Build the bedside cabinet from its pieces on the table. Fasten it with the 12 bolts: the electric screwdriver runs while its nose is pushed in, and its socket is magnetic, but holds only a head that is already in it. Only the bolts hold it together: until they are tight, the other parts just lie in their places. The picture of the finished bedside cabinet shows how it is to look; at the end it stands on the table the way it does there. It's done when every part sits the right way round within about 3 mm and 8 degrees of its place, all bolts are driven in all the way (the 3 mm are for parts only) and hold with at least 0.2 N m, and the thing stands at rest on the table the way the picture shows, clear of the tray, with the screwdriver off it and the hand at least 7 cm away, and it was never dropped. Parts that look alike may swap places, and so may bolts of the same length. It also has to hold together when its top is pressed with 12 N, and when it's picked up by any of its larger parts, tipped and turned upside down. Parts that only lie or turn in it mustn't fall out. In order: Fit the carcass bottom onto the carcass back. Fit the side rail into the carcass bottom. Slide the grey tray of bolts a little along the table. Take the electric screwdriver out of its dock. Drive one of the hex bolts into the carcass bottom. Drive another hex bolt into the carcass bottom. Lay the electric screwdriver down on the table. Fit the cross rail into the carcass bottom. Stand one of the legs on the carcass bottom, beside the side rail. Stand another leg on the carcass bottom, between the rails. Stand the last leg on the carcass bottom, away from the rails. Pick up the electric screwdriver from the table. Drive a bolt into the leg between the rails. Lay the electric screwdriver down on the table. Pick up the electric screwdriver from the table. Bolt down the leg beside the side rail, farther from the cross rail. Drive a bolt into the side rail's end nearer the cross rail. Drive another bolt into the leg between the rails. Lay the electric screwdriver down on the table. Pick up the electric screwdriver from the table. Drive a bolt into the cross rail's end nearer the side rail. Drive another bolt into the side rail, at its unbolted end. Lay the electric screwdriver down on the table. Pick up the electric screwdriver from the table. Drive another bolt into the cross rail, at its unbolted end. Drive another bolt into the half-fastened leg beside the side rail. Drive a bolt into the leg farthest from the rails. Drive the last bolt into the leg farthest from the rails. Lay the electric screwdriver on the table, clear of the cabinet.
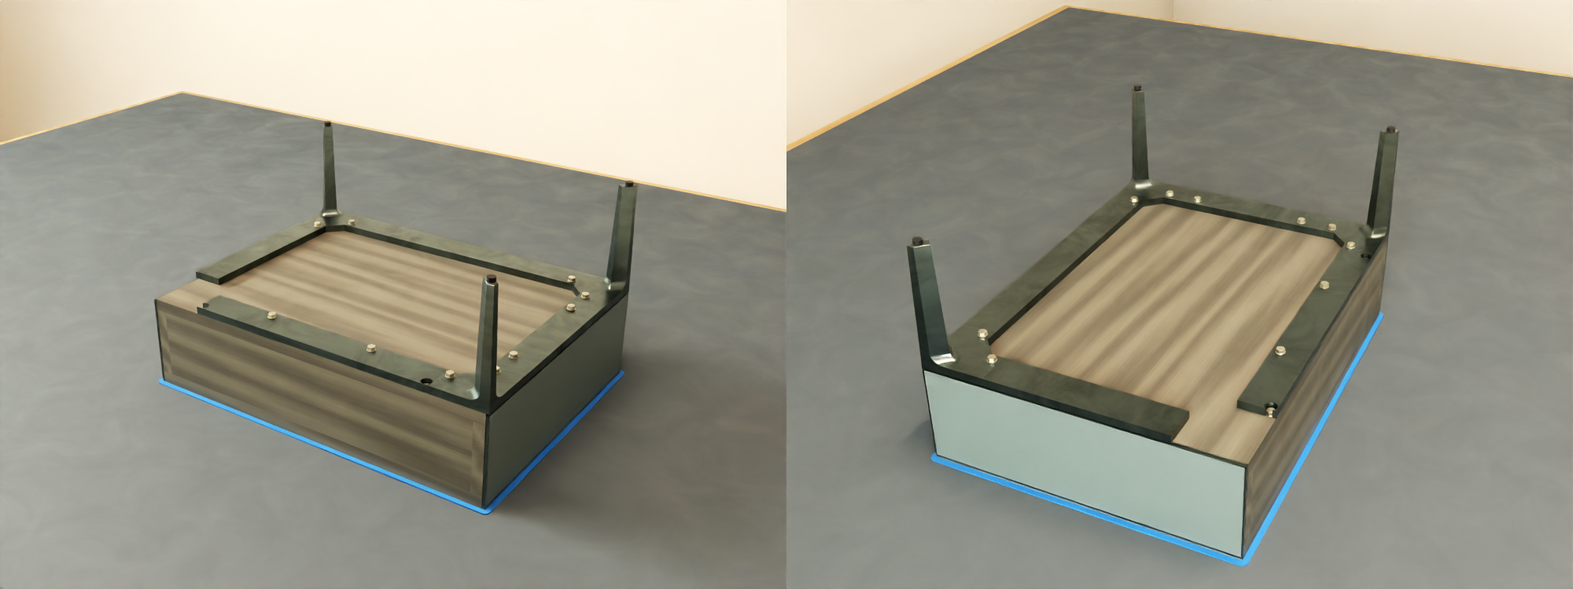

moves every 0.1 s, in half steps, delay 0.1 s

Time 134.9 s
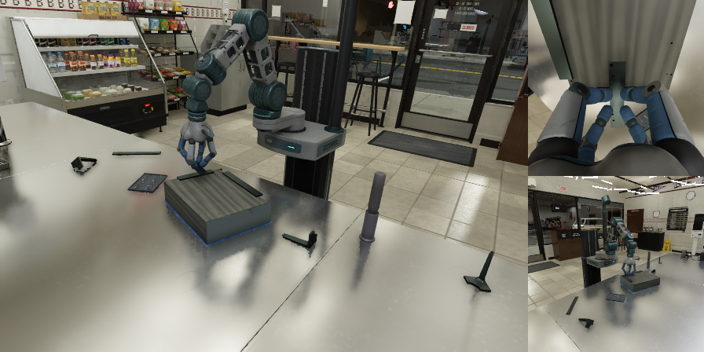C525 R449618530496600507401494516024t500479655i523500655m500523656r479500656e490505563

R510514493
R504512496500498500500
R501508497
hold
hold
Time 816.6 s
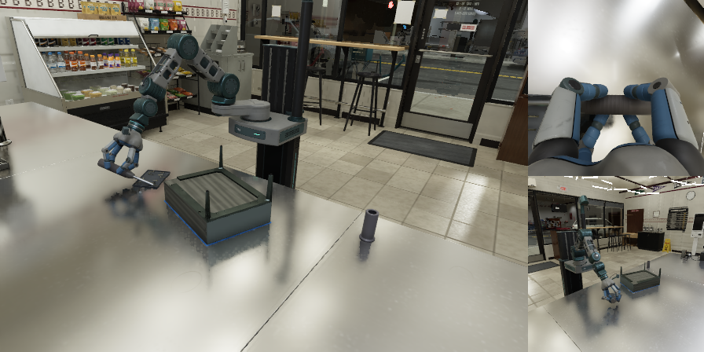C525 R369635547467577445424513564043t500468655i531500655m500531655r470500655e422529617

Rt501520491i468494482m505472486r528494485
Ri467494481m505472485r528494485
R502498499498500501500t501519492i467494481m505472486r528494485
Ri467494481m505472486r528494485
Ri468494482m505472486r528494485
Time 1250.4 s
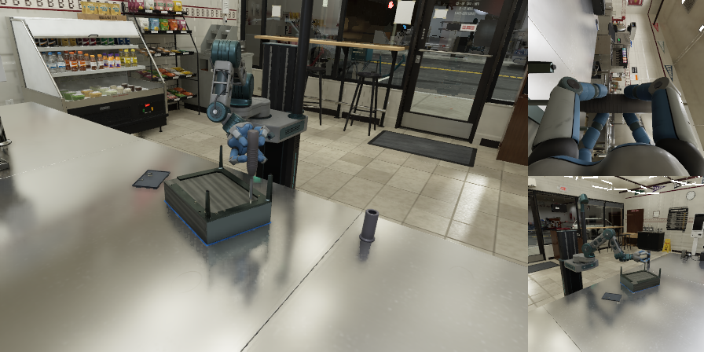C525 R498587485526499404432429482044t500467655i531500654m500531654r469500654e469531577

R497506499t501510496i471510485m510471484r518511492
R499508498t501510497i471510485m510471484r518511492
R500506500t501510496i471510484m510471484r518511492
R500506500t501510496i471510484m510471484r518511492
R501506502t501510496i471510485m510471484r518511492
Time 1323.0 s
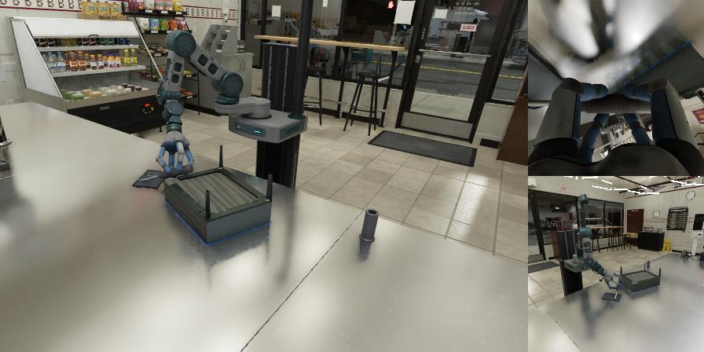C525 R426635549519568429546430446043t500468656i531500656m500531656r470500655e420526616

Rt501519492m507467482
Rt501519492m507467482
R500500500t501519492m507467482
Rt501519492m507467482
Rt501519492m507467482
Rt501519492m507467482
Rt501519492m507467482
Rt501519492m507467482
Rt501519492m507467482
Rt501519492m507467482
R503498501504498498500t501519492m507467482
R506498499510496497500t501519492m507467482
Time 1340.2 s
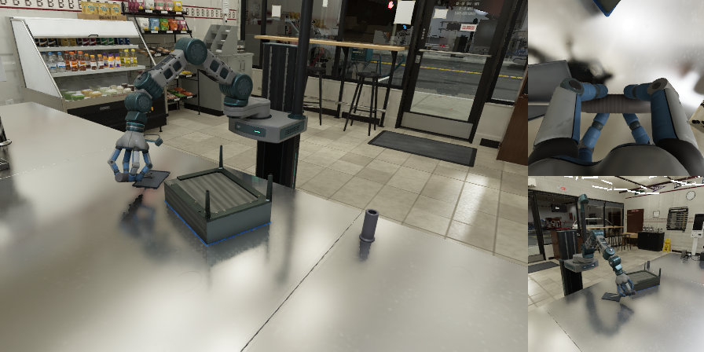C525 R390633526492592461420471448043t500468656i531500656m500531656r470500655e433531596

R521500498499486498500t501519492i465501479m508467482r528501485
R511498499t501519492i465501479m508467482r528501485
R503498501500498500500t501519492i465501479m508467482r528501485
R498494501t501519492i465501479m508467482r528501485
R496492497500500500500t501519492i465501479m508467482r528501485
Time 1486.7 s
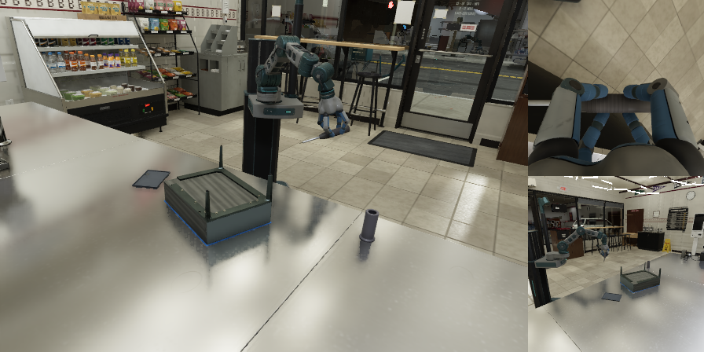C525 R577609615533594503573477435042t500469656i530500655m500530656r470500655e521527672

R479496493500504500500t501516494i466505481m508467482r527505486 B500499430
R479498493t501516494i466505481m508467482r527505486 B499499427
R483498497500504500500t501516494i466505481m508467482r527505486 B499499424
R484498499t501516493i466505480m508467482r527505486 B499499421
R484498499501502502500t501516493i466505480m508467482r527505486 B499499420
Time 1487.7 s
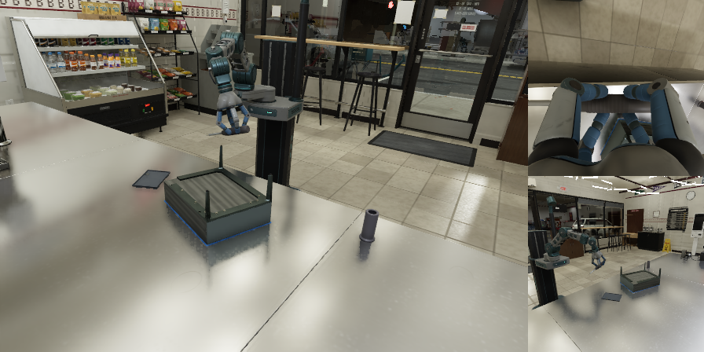C525 R471608606528595484523477405042t500469656i530500655m500530656r470500655e461527684

R495496503t501516493i466505481m508467482r527505486 B498498415
Rt501516493i466505481m508468482r527505486 B498498415
Rt501516493i466505481m508468482r527505486 B499498415
R500498500t501516493i466505481m508468482r527505486 B499498416
R502498499t501516494i466505481m508467482r527505486 B499498418
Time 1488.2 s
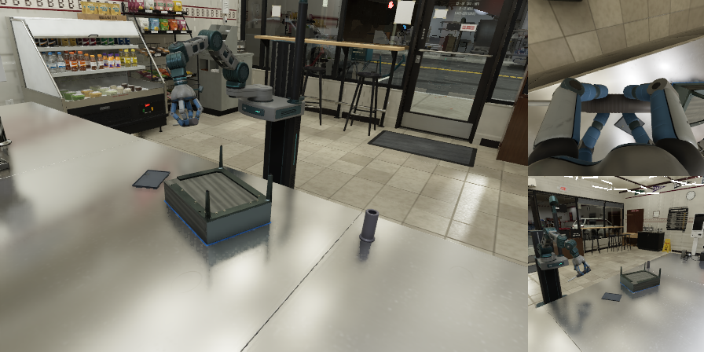C525 R412608632520595475487477404042t500469655i530500655m500530656r470500655e429527710

R507498496t501516494i466505481m508467482r527505486 B499498419
R506498495500498500500t501516493i466505480m508467481r527505485 B499498421
R508498494t501516493i466505481m508467482r527505486 B499498424
R510496493t501516493i466505481m508467482r527505486 B499498427
R513496489499498503500t501516493i466505481m508467482r527505486 B499498430
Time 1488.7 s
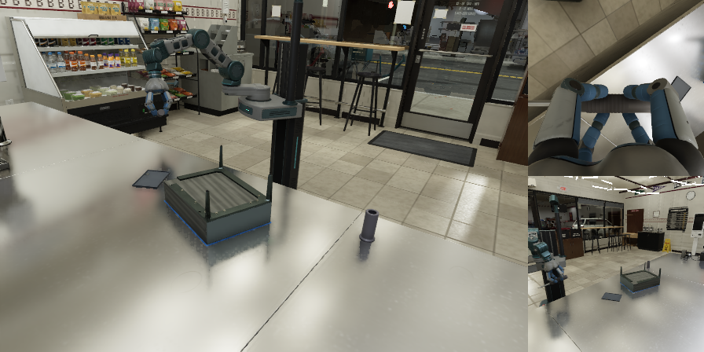C525 R378609663513595470462477410041t500469655i530500655m500530656r470500655e415527731

R512498488501496502500t501516494i466505481m508467482r527505486e501506497 B499498432
R510498488500496500500t501516494i466505481m508467482r527505486 B499498436
R507498487t501516494i466505481m508467482r527505486 B499498440
R512496483500498500500t501516493i466505481m508467482r527505486 B500498444
R512498479500496500500t501516493i466505481m508467482r527505486 B500498447
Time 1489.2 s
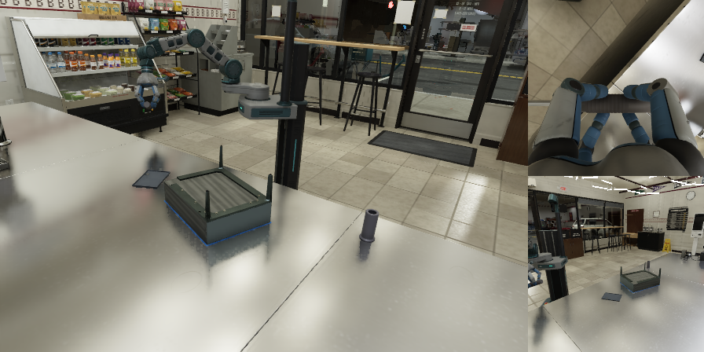C525 R353608700505595468441477423041t500469656i530500655m500530656r470500655e406528759

R510498479500496500500t501516493i466505481m508467482r527505486 B499498453
R512498479500496500500t501516493i466505481m508467482r527505486 B499498457
R513496476501496502500t501516493i466505481m508467482r527505486 B500498461
R507498479500496500500t501516493i466505481m508467482r527505486 B500497466
R508498476500494500500t501516493i466505481m508467482r527505486 B499497472
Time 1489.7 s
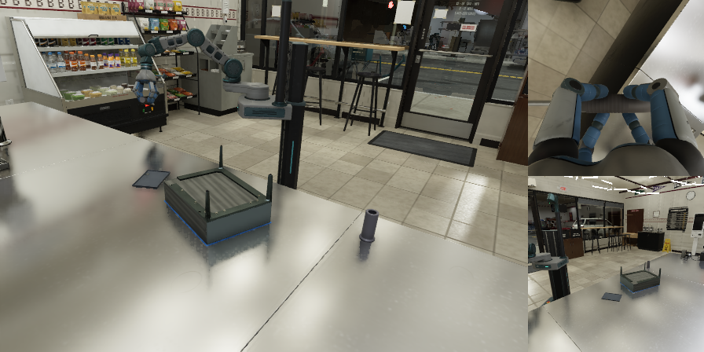C525 R345608720501595467432477431041t500469655i530500655m500530656r470500655e405528771

R511498472t501516493i466505481m508467482r527505486 B498497477
R511498472500496500500t501516493i466505481m508467482r527505486 B498497481
R508498476500496500500t501516493i466505481m508467482r527505486 B499497485
R508498476502496499500t501516493i466505481m507467482r527505486 B499497491
R511498472502494499500t501516493i466505481m507467482r527505486
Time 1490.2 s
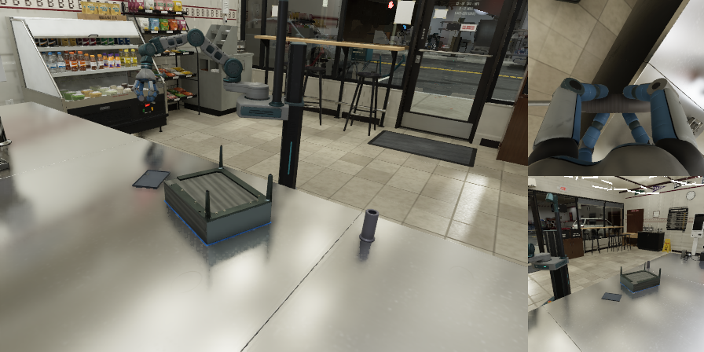C525 R342609728499594467428477434041t500469655i530500655m500530656r470500655e404529776

R512496470500494500500t501516493i466505481m507468482r527505486
R507496479t501516493i466505481m507467482r527505486
R504498489501498502500t501516493i466505481m507467482r527505486
R501498497t501516493i466505481m507467482r527505486
R501498502500500500500t501516493i466505481m507467482r527505486
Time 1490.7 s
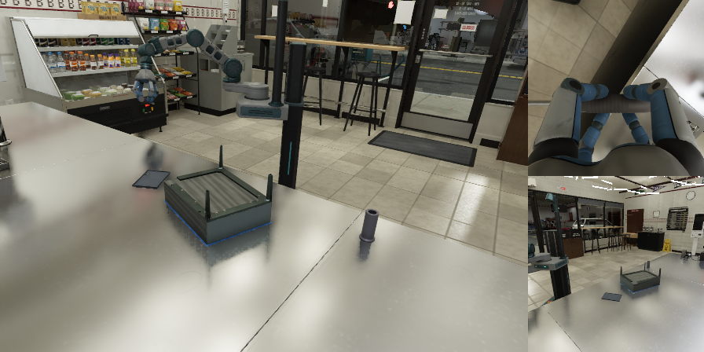C525 R344609722500595468431477431041t500469655i530500655m500530656r470500655e404529773

Rt501516493i466505481m507467482r527505486
Rt501516493i466505481m507467482r527505486
Rt501516493i466505481m507468482r527505486
Rt501516493i466505481m507468482r527505486
Rt501516493i466505481m507467482r527505486 B500500500
Rt501516493i466505481m507467482r527505486
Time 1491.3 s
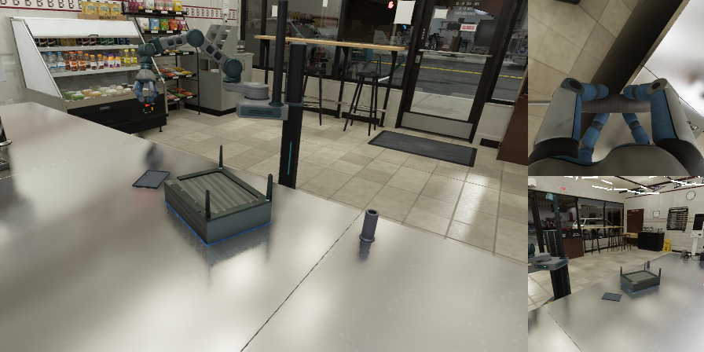C525 R344609722500595467431477432041t500469655i530500655m500530656r470500655e404529773

R501498497t501516493i466505481m507467482r527505486 B503500506
R507498483500498500500t501516493i466505481m507468482r527505486 B509500514
R511498468500494500500t501516493i466505481m507468482r527505486 B516500527
R517500449500490500500t501516493i466505481m507467482r527505486 B524501540
R525498438502488499500t501516493i467505481m507467482r527505486 B531502552
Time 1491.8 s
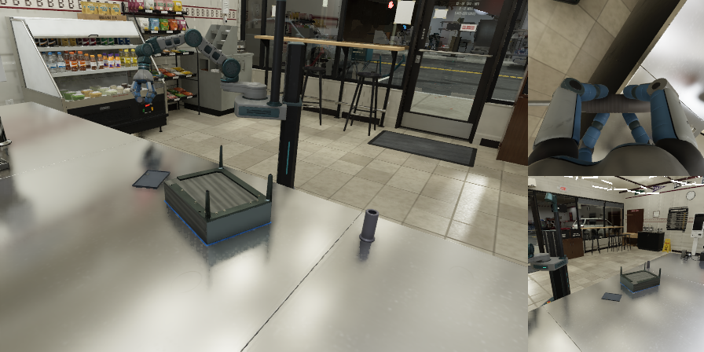C525 R342609716502594467433477429041t500469655i530500655m500530656r470500655e400529769

R528498439502488499500t501516493i467505481m507467482r527505486 B537503562
R529498446501490502500t501516493i466505481m507467482r527505486 B542504569
R527498460501492502500t501516493i466505480m507467481r527505485 B548505574
R523498471500494500500t501516493i466505480m507467481r527505485 B552506578
R516500479500496500500t501516493i466505480m507467481r527505485 B556506580
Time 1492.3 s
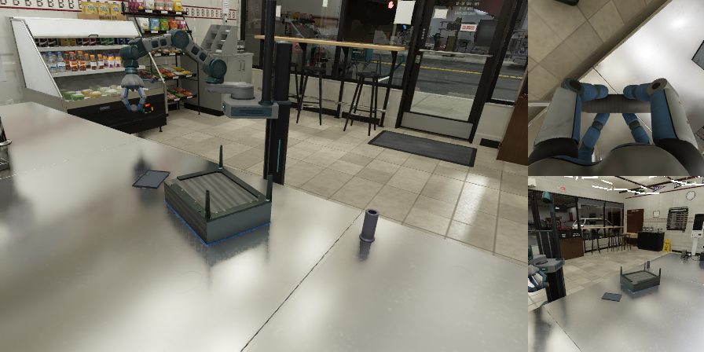C525 R346608669511595470458477412041t500469655i530500655m500530656r470500655e386530738

R513498485t501516493i466505480m507467481r527505486 B558507581
R507498492500498500500t501516493i466505480m507467481r527505486 B560507581
R507498496t501516493i466505480m507467481r527505486 B561507580
R499498503t501516493i466505480m507466481r527505486 B560507577
R494498505500502500500t501516493i466505480m507467481r527505486 B559506575
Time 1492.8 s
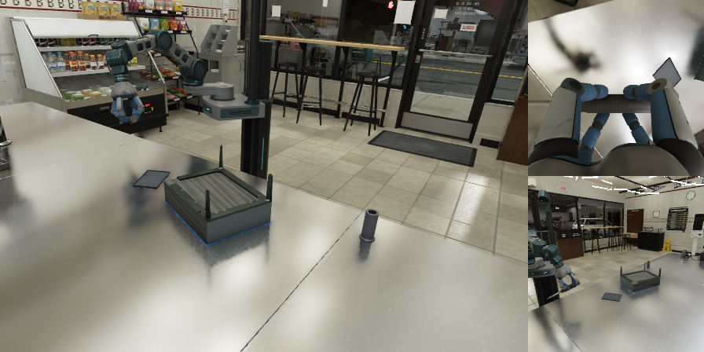C525 R359609618521595475489477403041t500469655i530500655m500529655r471500655e373530696

R490498507t501516493i466505480m507467481r527505486 B557506571
R482498509500504500500t501516493i465505480m507467481r527505486 B554506568
R484496508t501516493i465505480m507466481r527505486 B550505562
R479496508501504502500t501516493i466505480m507467481r527505486 B545504554
R469498509500506500500t501516493i467505481m507467481r527505486 B540504549
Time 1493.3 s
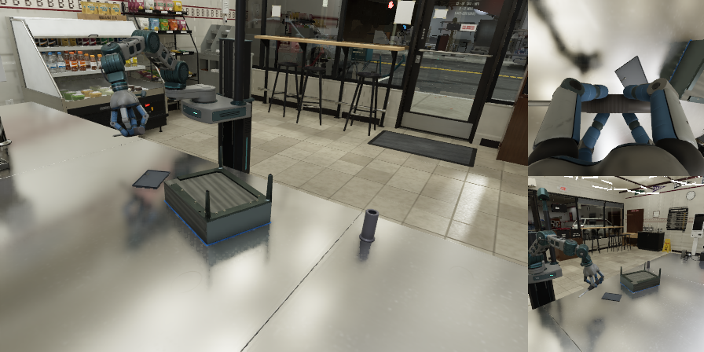C525 R377609580527594481515477404041t500469655i530500655m500529655r471500655e370530659

R469496509500506500500t501516493i466505481m507467481r527505486 B534503542
R467496510500506500500t501516493i466505480m507466481r527505486 B528503532
R453496512500508500500t501516493i466505480m507466481r527505486 B521502521
R446496513500508500500t501516493i466505480m507467481r527505486 B514502511
R444496512498510501500t501516493i466505481m507467482r527505486 B507502503
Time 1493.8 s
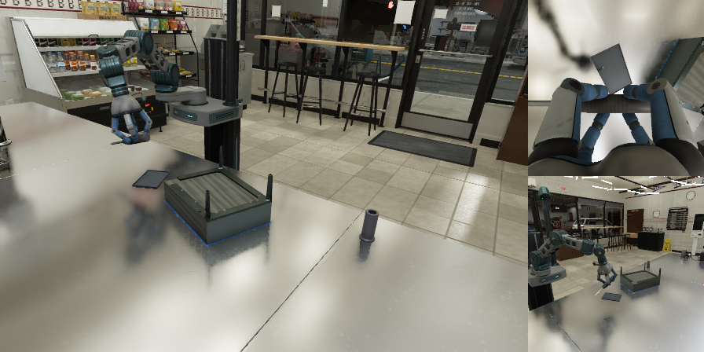C525 R383609561529595485525477406041t500469655i530500655m500529655r471500655e367529638

R456496511498508501500t501516493i466505481m507467482r527505486 B507502500
R471496510500506500500t501516493i466505480m507467481r527505486 B517502501
R487500502t501516493i466505480m507467481r527505486 B531502501
R491504496t501516493i466505480m507467481r527505486 B537501495
R479500502501502502500t501516493i466505480m507467481r527505486 B532501490
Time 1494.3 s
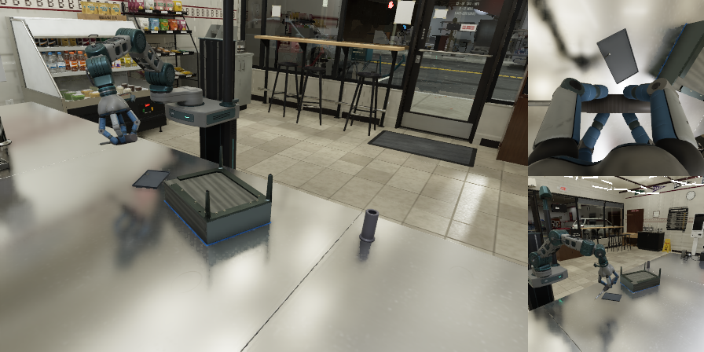C525 R375608555528594483523476406041t500469655i530500655m500529655r471500655e362528633

R478494509500504500500t501516493i466505481m507467481r527505486 B517501489
R487494509t501516493i466505481m507467482r527505486
R495494507t501516493i466505480m507467481r527505486
R516498496500498500500t501516493i466505480m507467481r527505486
R527500491501496502500t501516493i466505481m507467482r527505486
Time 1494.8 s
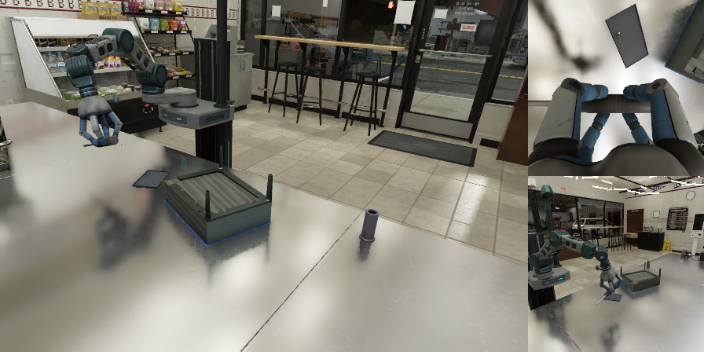C525 R362608550528594482519476405041t500469655i530500655m500529655r471500655e353528628

R519498497t501516493i466505481m507467482r527505486
Rt501516493i466505480m507467481r527505486
Rt501516493i466505480m507467481r527505486
R497498499t501516493i466505481m507467482r527505486
Rt501516493i466505481m507467482r527505486
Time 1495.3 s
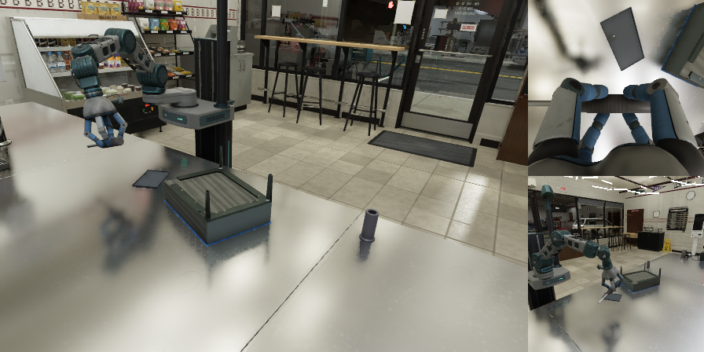C525 R367609548528595483521477405041t500469655i530500655m500529655r471500655e356528626

R496498502t501516493i466505481m507467482r527505486
R500498500t501516493i466505480m507467481r527505486 B500500500
Rt501516493i466505480m507467481r527505486
Rt501516493i466505481m507467482r527505486
Rt501516493i466505481m507467482r527505486
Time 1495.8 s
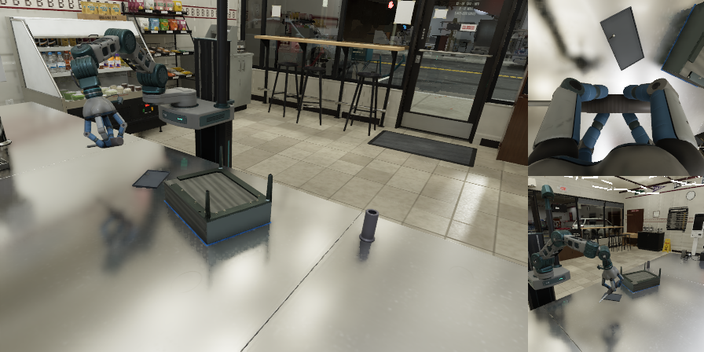C525 R367609548528595483521477405041t500469655i530500655m500529655r471500655e356528626

R501496502t501516493i466505481m507467482r527505486
R508492498497502499500t501516493i466505480m507467481r527505486
R519486493495504498500t501516493i466505481m507467482r527505486
R534478488491506496500t501516493i466505481m507467482r527505486
R550470484487510495500t501516493i466505481m507467482r527505486
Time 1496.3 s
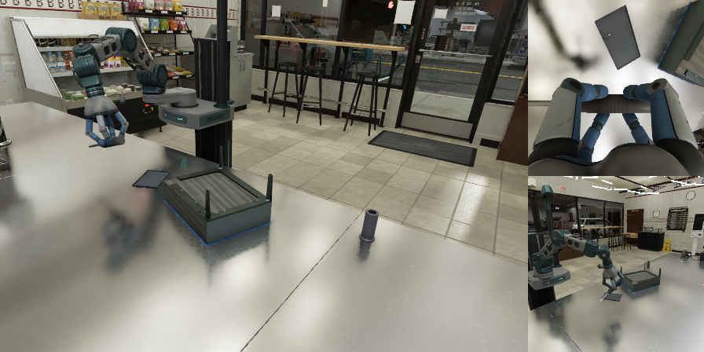C525 R371606546529593479518473405041t500469655i530500655m500529655r471500655e357526628

R570464479483514493500t501516493i466505481m507467482r527505486
R583460474479516490500t501516493i466505481m507468482r527505486
R590460471476516487500t501516493i466505481m507467482r527505486
R591458468475516486500t501516493i466505481m507467482r527505486
R592458470475518486500t501516493i466505481m507468482r527505486
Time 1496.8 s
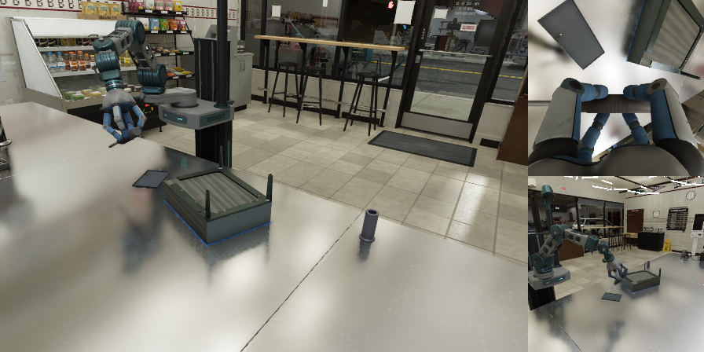C525 R390598539532585459503456410041t500469655i530500655m500529655r471500655e365520632

R593462472475518486500t501516493i467505481m507468482r527505486
R594462478472518485500t501516493i467505481m507468482r527505486
R593460485471518483500t501516493i467505481m507468482r527505486
R595466493471518481500t501516493i466505481m507468482r527505486
R597476497472518480500t501516493i467505481m507468482r527505486
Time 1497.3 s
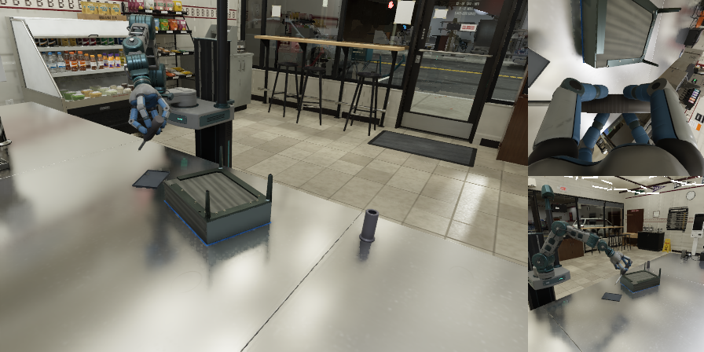C525 R415587532535567434481437425041t500469655i530500655m500529655r471500655e376514638

R599482502471516478500t501516493i467505481m507468482r527505486
R604480507469516478500t501516493i467505481m507468482r527505486
R605482513469518478500t501516493i467505481m507468482r527505486e569510504
R605486519468516476500t501516493i467505481m507468482r527505486
R602492525465516475500t501516493i467505481m507468483r527505486
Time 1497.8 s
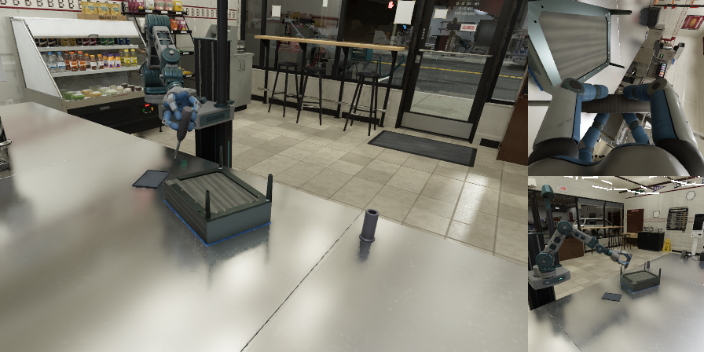C525 R444581533533535413455425452041t500470655i530500655m500529655r471500655e395515640

R599500529465516475500t501516493i466505481m507468482r527505486
R595508533468512476500t501516493i466505480m507468482r527505486
R585512536471510477500t501516493i467505481m507468482r527505486
R565516532475508481500t501516493i467505481m507468482r527505486
R548516525480506487500t501516493i467505481m507468482r527505486
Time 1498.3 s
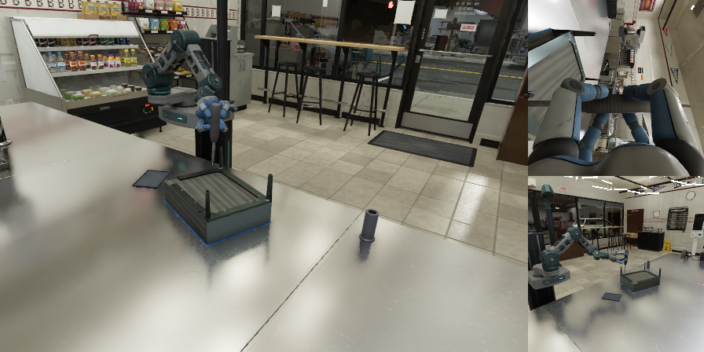C525 R467583540528504404435427478040t500470655i529500655m500529655r471500655e424530639

R525514514487504493500t501516493i467505481m507468482r527505486
R508508507t501516493i467505481m507468482r527505486
R502504504497502499500t501516493i467505481m507468482r527505486
Rt501516493i467505481m507468482r527505486
Rt501516493i467505481m507468482r527505486
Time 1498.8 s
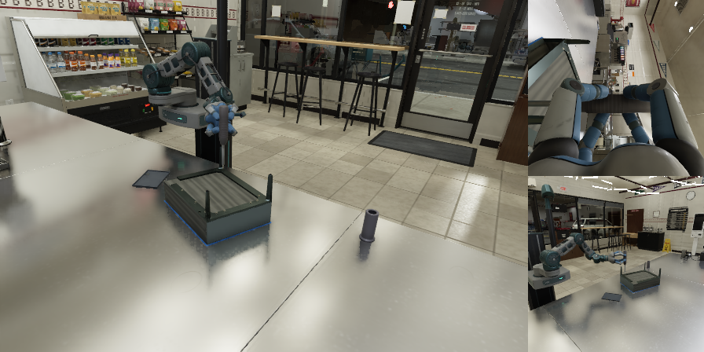C525 R471585542526497404433428484040t500470655i529500655m500529655r471500655e430538639

Rt501516493i467505481m507468482r527505486
Rt501516493i467505481m507468482r527505486
Rt501516493i467505481m507468482r527505486
Rt501516493i467505481m507468482r527505486
Rt501516493i467505481m507468482r527505486
Rt501516493i467505481m507468482r527505486
Rt501516493i467505481m507468482r527505486
Rt501516493i467505481m507468482r527505486
Rt501516493i467505481m507468482r527505486
Rt501516493i467505481m507468482r527505486
R500500500t501516493i467505481m507468482r527505486
R497504499t501516493i467505481m507468482r527505486
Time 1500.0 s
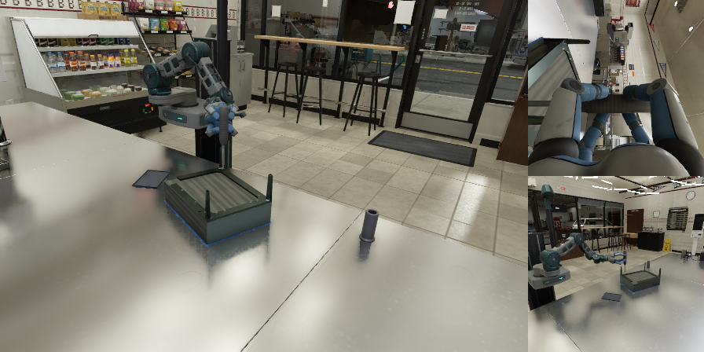C525 R471585542526497403433428484040t500470655i529500655m500529655r471500655e430538639

R497506499t501516493i467505481m507468482r527505486
R498508501t501516493i467505481m507468482r527505486
R498506501t501516493i467505481m507468482r527505486
R498506501t501516493i467505481m507468482r527505486
R500506500t501516493i467505481m507468482r527505486
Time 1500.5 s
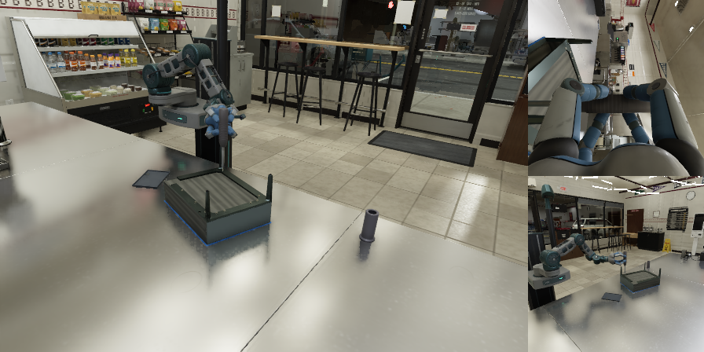C525 R471587542526498403433428484040t500470655i529500655m500529655r471500655e431539639

R501506502t501516493i467505481m507468482r527505486
R501508502t501515493i467505481m507467481r527505486
R500498500t501515493i467505481m507466480r527505486
Rt501515493i467505481m507466480r527505486
Rt501515493i467505481m507468482r527505485
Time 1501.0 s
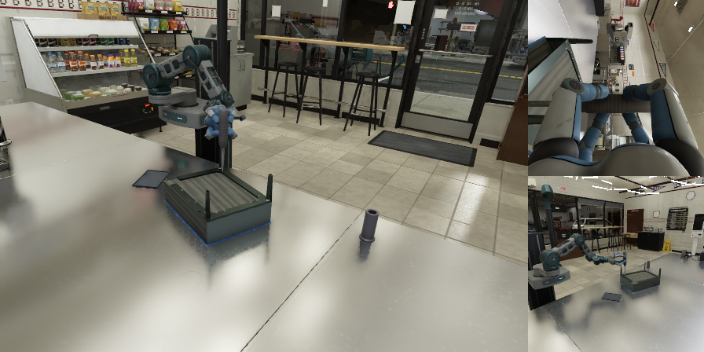C525 R471587542526497403433428484040t500470655i529500655m500529655r471500655e431540639

Rt501515494i467505482m507469483r527505486
Rt501515494i467505482m507469483r527505486
Rt501515494i467505482m507468482r527505486
Rt501515493i467505481m507467481r527505486
R498500501t501515493i467505481m507468482r527505486
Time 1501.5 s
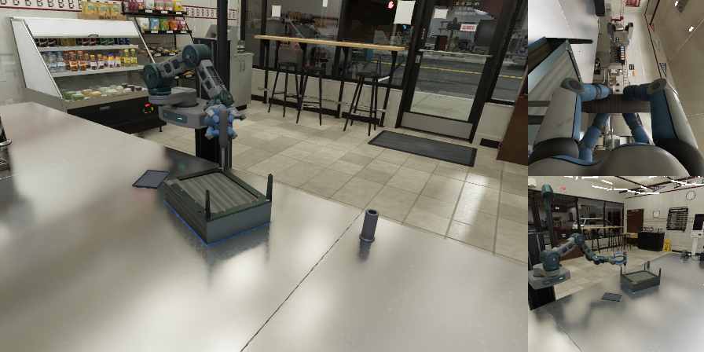C525 R471587542526497403433428484040t500470655i529500655m500529655r471500655e431540639

R501504502t501515493i467505481m507468482r527505486
R501506502t501515494i467505481m507468482r527505486
R499506503t501515494i467505481m507467481r527505486
R498506501502500499500t501515494i467505481m507467481r527505486
Rt501515494i467505481m507467481r527505486
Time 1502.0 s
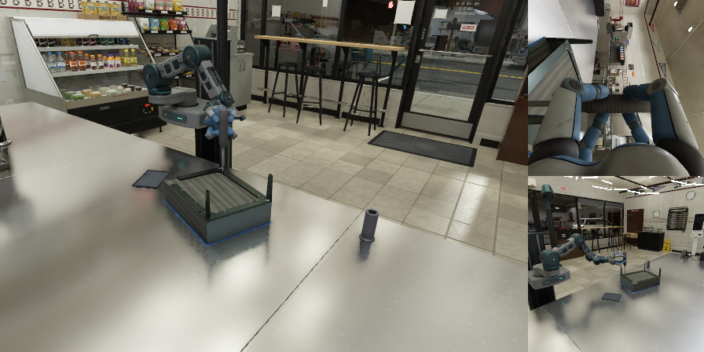C525 R470588543526497403432428484040t500470655i529500655m500529655r471500655e431541639

R499506498t501515494i467505481m507467481r527505486
R499506498t501515494i467505481m507467481r527505486
R501506497t501515494i467505481m507467481r527505486
Rt501515494i467505481m507467481r527505486
R504506498t501515494i467505481m507467481r527505486
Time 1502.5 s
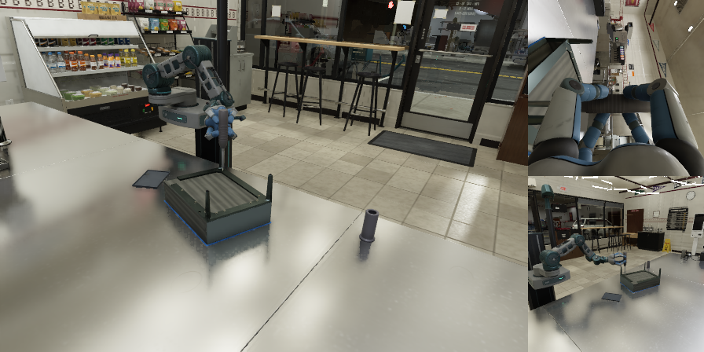C525 R470588542526497403432428484040t500470655i529500655m500529655r471500655e431541639

R503506501t501515494i467505481m507467481r527505486
R502500504t501515493i467505481m507468482r527505486
R501496506t501515493i467505481m507468482r527505486
R498500505t501515494i467505481m507468482r527505486
R496506502t501515494i467505481m507468482r527505486
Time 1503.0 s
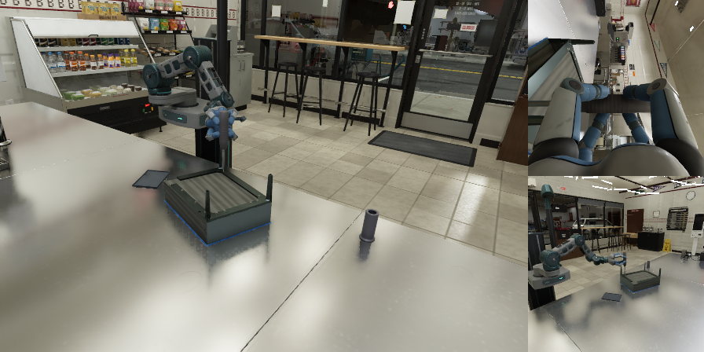C525 R471589543526497403432428484040t500470655i529500655m500529655r471500655e432541639

R496508500t501515494i467505481m507468482r527505486
R495506498t501515494i467505481m507468482r527505486
R497508499t501515494i467505481m507468482r527505486
R500508500t501515494i467505481m507468482r527505486
R502506499t501515494i467505481m507468482r527505486
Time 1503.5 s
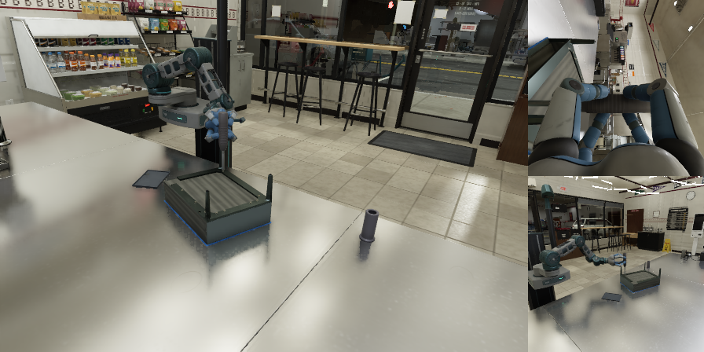C525 R470590543526497404432429484040t500470655i529500655m500529655r471500655e432543638

Rt501515494i467505481m507467481r527505486
Rt501515494i467505481m507467481r527505486
Rt501515494i467505481m507467481r527505486
Rt501515494i467505481m507467482r527505486
Rt501515494i467505481m507468482r527505486
R500506500t501515494i467505481m507467482r527505486
R500508500t501515494i467505481m507467481r527505486
Rt501515494i467505481m507467481r527505486
R500508500t501515494i467505481m507467481r527505486
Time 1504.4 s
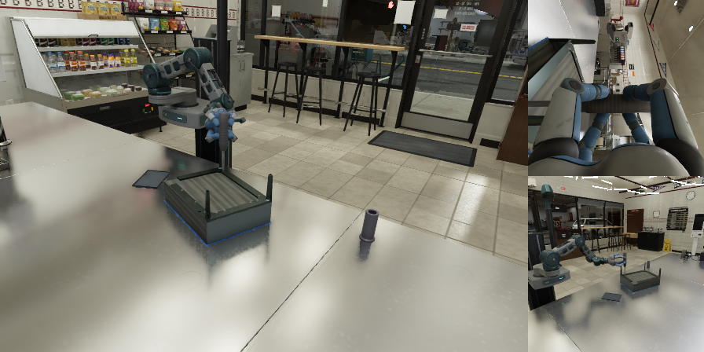C525 R471590542526497403432428484040t500470655i529500655m500529655r471500655e432543638

Rt501515494i467505481m507467481r527505486
R500508500t501515494i467505481m507467481r527505486
Rt501515494i467505481m507467481r527505486
R498510501t501515494i467505481m507467481r527505486
Rt501515494i467505481m507467481r527505486
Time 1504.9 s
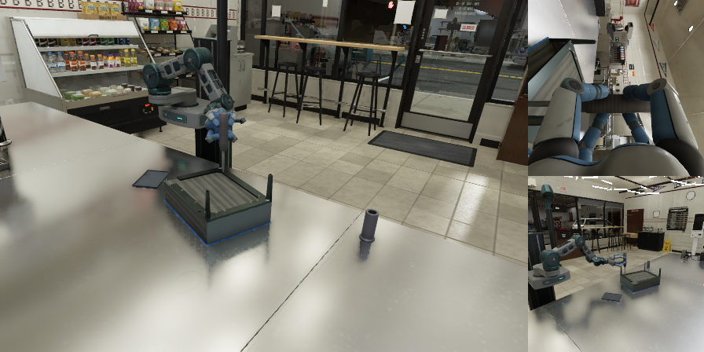C525 R471590542526497403432428484040t500470655i529500655m500529655r471500655e432543638

Rt501515494i467505481m507467481r527505486
Rt501515494i467505481m507467481r527505486
Rt501515494i467505481m507467481r527505486
Rt501515494i467505481m507467481r527505486
R500510500t501515494i467505481m507467481r527505486
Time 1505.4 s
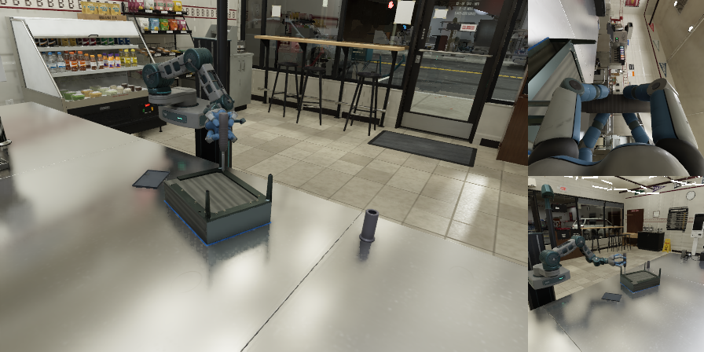C525 R471591542526497404432428484040t500470655i529500655m500529655r471500655e432543638

Rt501515494i467505481m507467481r527505486
Rt501515494i467505481m507467481r527505486
Rt501515494i467505481m507467481r527505486
Rt501515494i467505481m507467481r527505486
R499510498t501515494i467505481m507467481r527505486
